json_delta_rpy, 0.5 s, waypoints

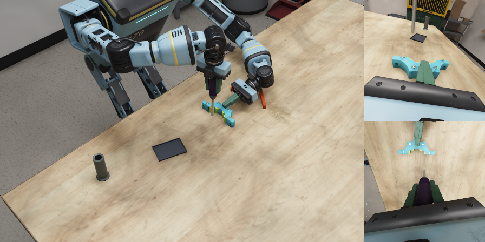R 598 -81 222, -1 0 -100, 97 26 -1, 29. L 564 30 46, -17 -95 -24, -98 18 -1, 0. Base. Camera 1423 -960 1251, -54 47 -70, 68 73 -4

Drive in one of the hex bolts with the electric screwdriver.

{"right": {"position": {"x": 15.1, "y": 50.7, "z": -6.9}, "rotation": {"roll": 0.2, "pitch": -0.1, "yaw": 0.1}, "grip": 0.00}, "left": {"position": {"x": -1.6, "y": 1.3, "z": -14.6}, "rotation": {"roll": 2.2, "pitch": 0.3, "yaw": 0.0}}}
